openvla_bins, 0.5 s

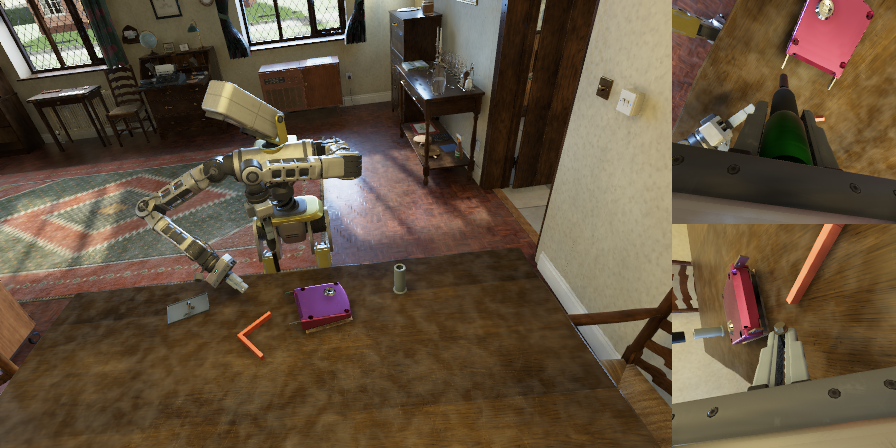R -323 223 1308, 78 62 2, -59 74 32, 5. L -210 24 1165, 12 81 57, 43 48 -76, 35. Base. Camera 987, -11 -82 -57

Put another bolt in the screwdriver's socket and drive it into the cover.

159 120 121 60 105 115 0 128 128 128 128 128 128 0 128 128 128
